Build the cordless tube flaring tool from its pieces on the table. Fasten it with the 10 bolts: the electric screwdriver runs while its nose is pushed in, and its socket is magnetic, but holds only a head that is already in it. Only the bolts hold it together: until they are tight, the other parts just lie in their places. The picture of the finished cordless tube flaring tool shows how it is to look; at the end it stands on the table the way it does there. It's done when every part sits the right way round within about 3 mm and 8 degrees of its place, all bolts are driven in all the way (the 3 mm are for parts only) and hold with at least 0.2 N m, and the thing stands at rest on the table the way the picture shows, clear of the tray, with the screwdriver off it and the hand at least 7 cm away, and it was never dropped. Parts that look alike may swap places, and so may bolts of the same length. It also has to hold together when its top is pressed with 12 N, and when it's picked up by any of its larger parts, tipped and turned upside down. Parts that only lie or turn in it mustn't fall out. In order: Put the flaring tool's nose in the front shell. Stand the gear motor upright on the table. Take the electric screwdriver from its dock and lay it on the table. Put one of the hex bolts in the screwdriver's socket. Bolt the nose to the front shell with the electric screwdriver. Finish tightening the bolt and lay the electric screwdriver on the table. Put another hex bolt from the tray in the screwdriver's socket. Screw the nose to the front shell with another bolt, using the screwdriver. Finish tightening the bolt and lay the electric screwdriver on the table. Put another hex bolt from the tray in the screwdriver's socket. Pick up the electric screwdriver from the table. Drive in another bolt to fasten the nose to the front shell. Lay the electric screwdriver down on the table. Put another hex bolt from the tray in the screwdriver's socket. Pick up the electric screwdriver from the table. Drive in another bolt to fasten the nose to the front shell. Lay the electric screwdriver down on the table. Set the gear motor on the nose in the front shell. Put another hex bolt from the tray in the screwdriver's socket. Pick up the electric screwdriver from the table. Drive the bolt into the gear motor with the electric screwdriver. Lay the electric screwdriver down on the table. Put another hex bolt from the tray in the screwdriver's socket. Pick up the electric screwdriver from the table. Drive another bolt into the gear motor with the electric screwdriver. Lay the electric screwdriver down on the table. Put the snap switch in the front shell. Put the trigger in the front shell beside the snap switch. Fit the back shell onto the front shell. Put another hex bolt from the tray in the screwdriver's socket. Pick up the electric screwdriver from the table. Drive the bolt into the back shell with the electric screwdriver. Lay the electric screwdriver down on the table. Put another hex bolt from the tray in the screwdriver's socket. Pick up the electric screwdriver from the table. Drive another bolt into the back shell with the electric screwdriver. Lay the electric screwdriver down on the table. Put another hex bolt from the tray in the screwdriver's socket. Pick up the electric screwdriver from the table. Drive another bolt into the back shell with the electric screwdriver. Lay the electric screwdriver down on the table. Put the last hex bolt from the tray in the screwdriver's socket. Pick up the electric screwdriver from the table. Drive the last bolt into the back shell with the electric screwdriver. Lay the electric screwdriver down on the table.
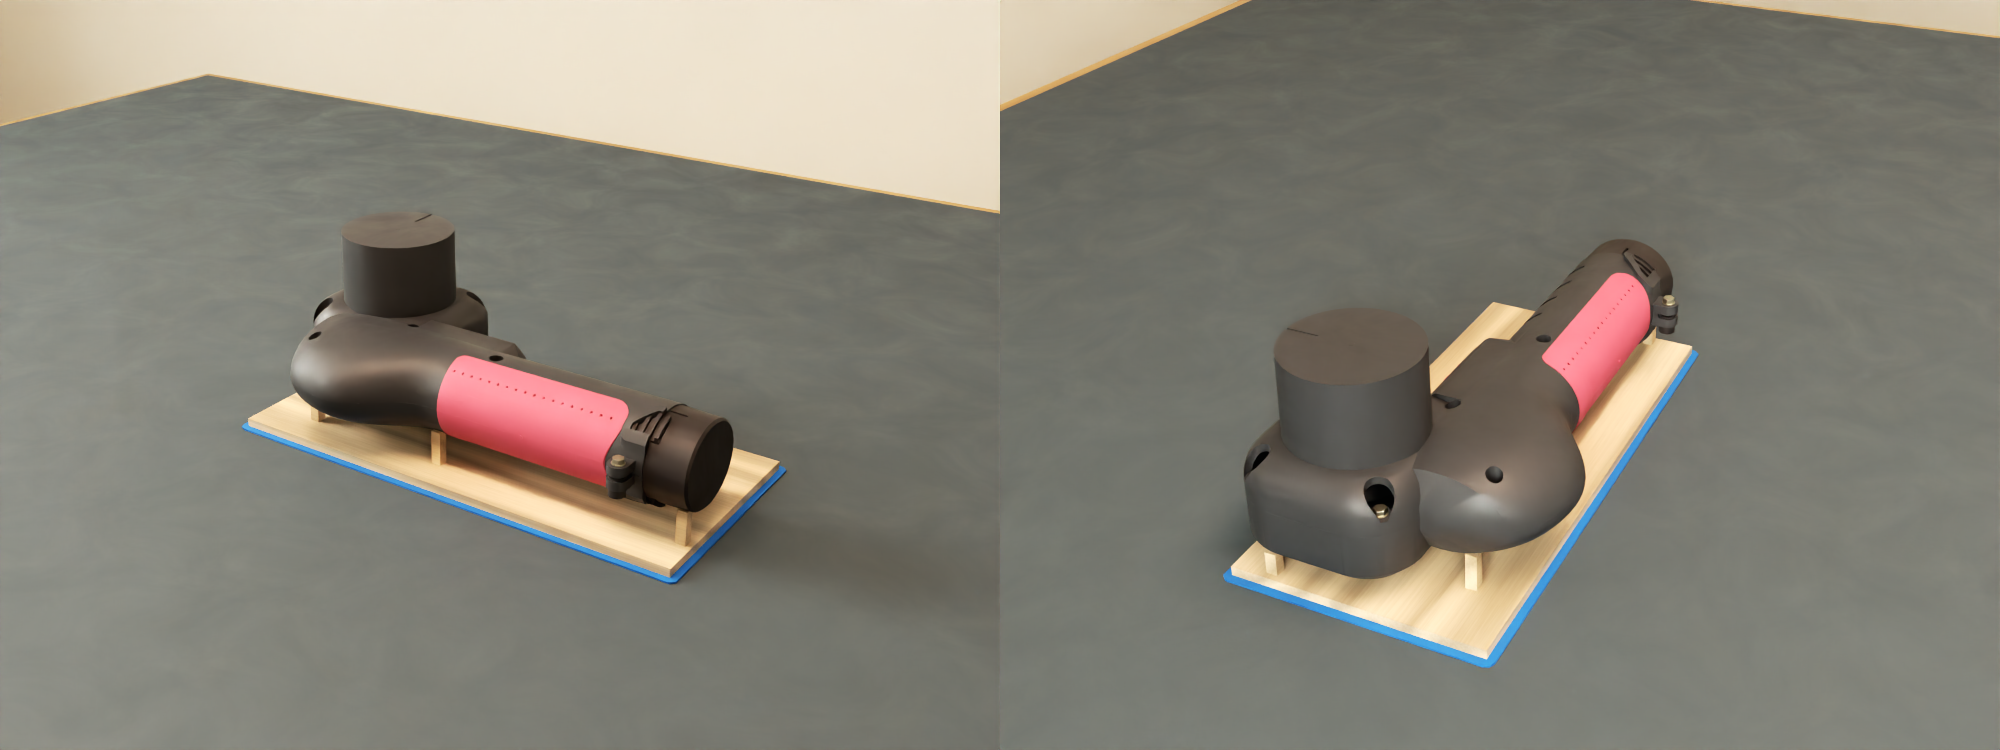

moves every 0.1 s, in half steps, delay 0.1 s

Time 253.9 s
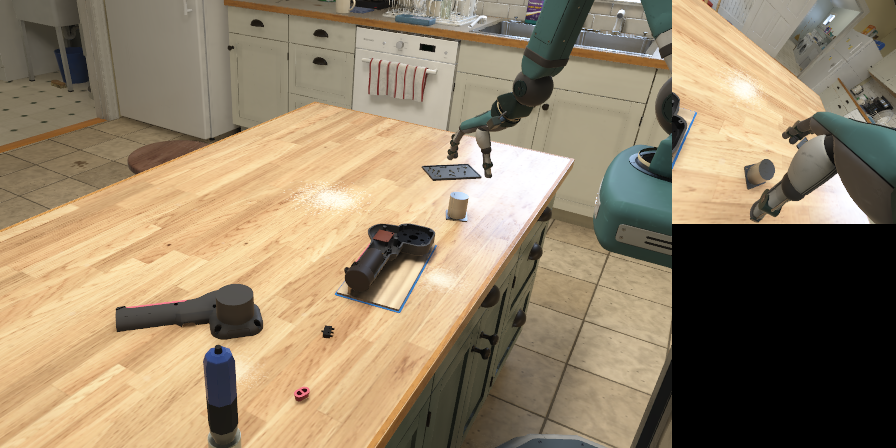C528 R579618554501600507439495579084t515496624i524593626m506598625e616484503

R420484431520452496500t500511500i500496500m500489500
R416492432522452498500t500505500i500496500m500495500
R414498432524452498500t500504500m500495500
R414500432526452498500t500506500i500496500
R414498430526452500500t501514500i499493500m500494500
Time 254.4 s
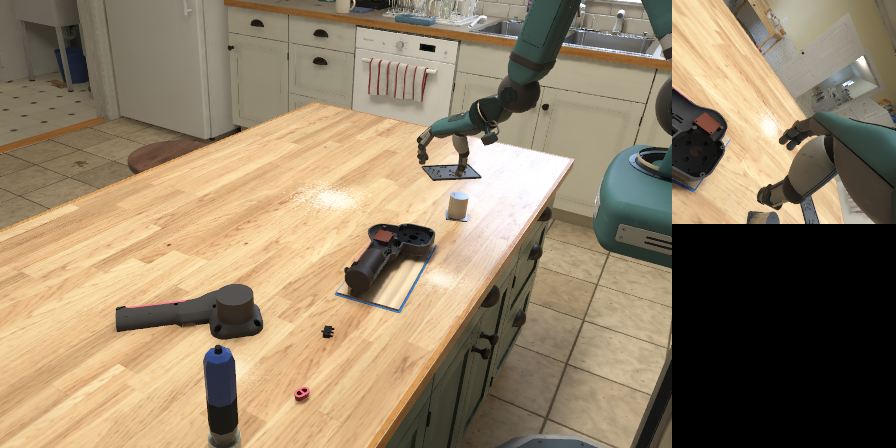C528 R561615540498597526414485549067t515506624i524587625m506588625e610484497

R416496424526454500500t501520499i499490500m500491499
R421494419524454502500t500497500i500502500m501500500
R429496413526456504500m500503500
R438500408526456504500
R448500403526456504500
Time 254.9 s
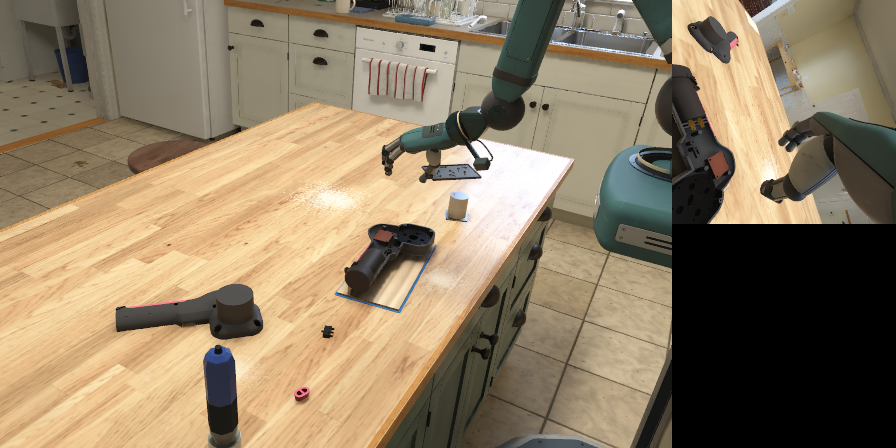C528 R541614521483588544403478506059t515511625i524585625m507585625e600486490

R457500398524458506500t500498500
R461500394523460508500
R461500394523460508500
R461502396523460508500
R465504394523462510500
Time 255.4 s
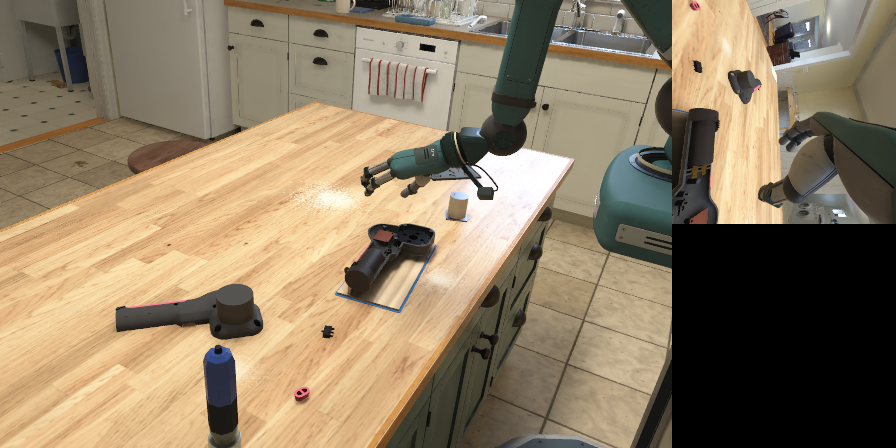C528 R530613497461576552409476466064t515507625i524586625m506586625e590490480

R467504397523462512500
R465502398523464512500
R465500398523464514500
R467498397521466514500
R471498395519468514500
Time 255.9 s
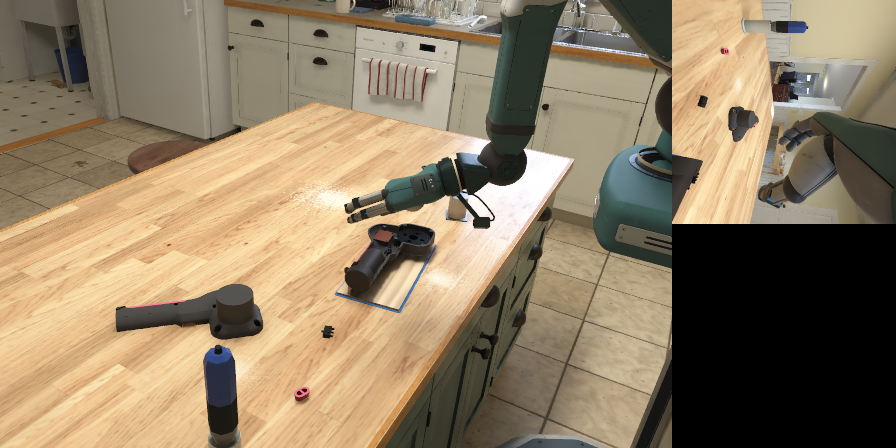C528 R520612472437559550427478435064t515507625i524586625m506586625e582495468

R473502397517470514500
R475504399517472514500
R473506399515472513500
R473504397515474513500
R477504396513474513500
